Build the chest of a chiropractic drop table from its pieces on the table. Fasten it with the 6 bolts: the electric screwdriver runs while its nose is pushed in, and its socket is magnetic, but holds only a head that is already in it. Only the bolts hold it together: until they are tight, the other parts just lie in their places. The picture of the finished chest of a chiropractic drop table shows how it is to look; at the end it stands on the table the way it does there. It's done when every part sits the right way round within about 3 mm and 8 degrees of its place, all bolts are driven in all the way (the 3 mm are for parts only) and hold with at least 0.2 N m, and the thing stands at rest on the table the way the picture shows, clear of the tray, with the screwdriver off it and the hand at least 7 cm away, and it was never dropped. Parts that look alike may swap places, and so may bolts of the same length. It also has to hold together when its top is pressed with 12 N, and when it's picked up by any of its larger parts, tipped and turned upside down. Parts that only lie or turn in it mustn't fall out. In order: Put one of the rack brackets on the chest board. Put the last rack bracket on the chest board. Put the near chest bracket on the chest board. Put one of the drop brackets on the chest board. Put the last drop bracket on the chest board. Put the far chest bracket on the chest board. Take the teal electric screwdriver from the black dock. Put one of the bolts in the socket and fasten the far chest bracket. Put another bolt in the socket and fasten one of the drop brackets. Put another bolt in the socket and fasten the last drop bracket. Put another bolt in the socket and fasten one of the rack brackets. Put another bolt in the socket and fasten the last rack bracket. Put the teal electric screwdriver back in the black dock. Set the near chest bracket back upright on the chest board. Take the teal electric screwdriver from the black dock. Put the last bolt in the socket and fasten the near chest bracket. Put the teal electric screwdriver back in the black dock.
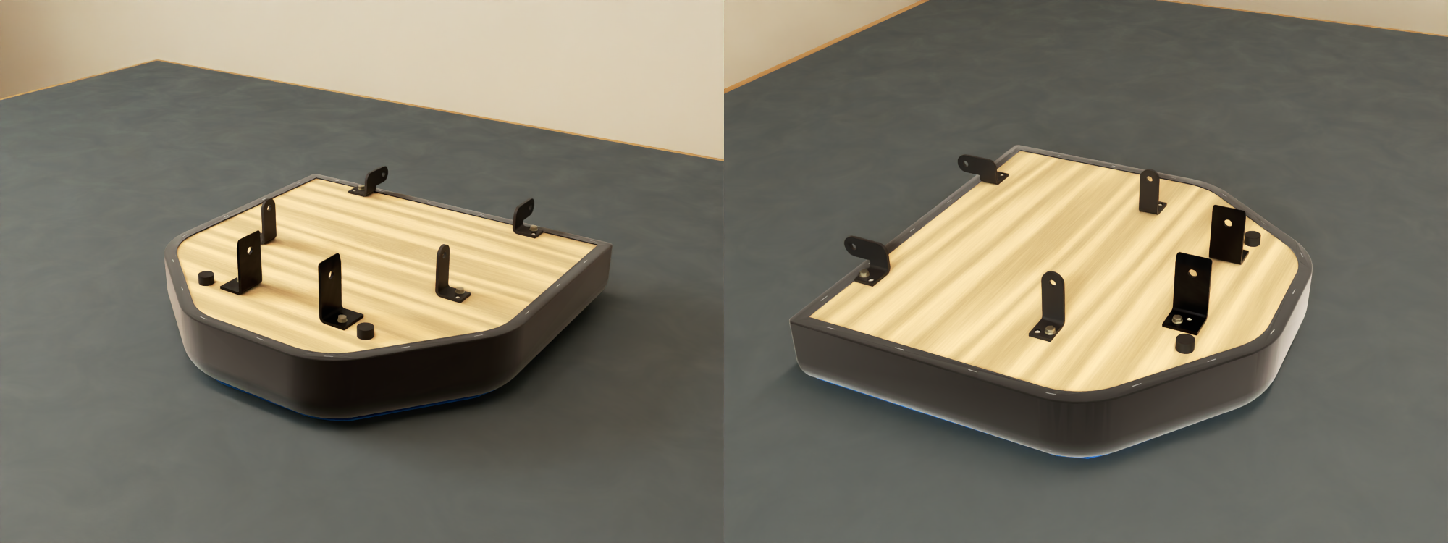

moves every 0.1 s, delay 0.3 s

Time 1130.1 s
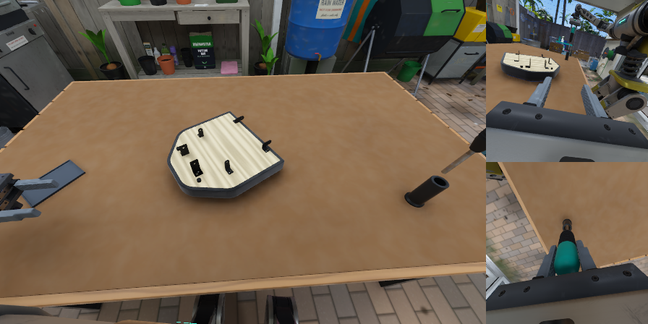C550 R620550316499600500499500600035e625514246 L396587299599500510510499401058e370539248 E504550

hold
hold
R500498500
hold
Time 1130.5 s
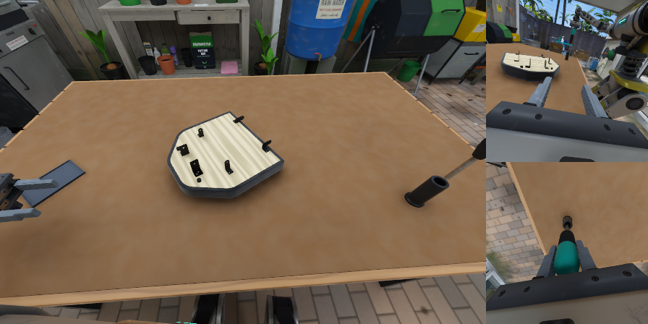C550 R622553315499600500494500600035e626515245 L396587299599500510510499401058e370539248 E504550

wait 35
R500501500
R500504500
R500508500
R500510500
R499512501
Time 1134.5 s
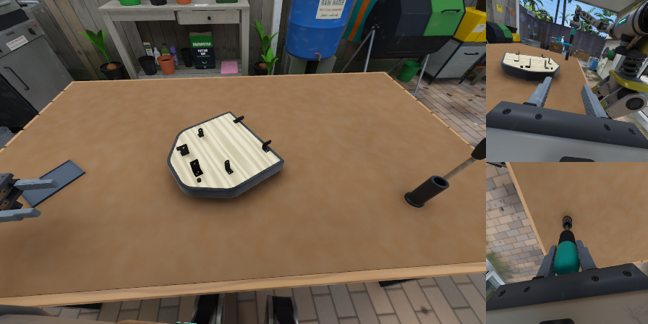C550 R622554315499600500494500600035e626516245 L396587299599500510510499401058e370539248 E504550

R499514501
R500517500
R501520499
R501523499
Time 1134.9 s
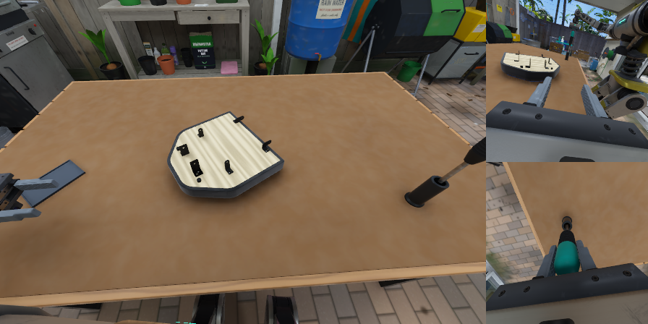C550 R622559316499600500494500600035e626517245 L396587299599500510510499401058e370539248 E504550

R500525500e501503499
R500524500
R500521500
R500516499
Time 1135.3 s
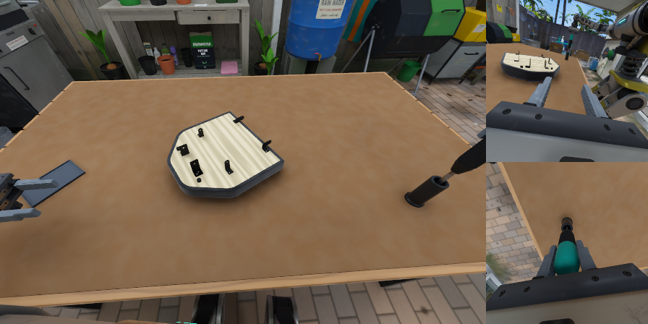C550 R622569316499600500494500600035e627520244 L396587299599500510510499401058e370539248 E504550

R500510500
R500505500
R499502500
hold
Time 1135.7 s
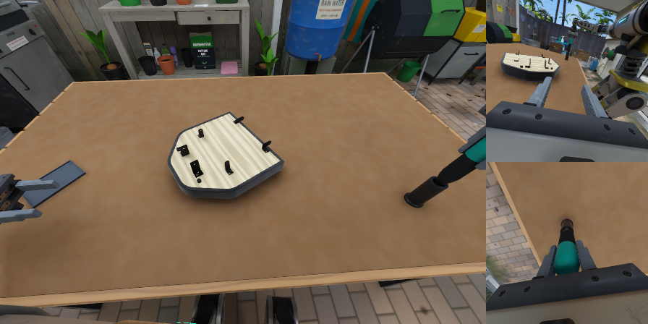C550 R622579316499600500494500600035e627522244 L396588299599500510510499401058e370539248 E504550

R500500500
hold
hold
hold
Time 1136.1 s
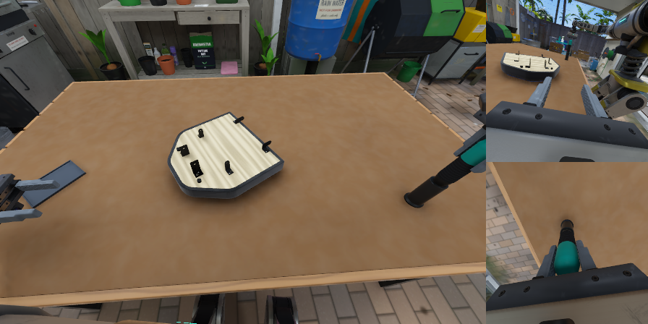C550 R622580316499600500494500600035e627522244 L396588299599500510510499401058e370539248 E504550

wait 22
R500500500500500500522
hold
hold
hold
hold
R500496501
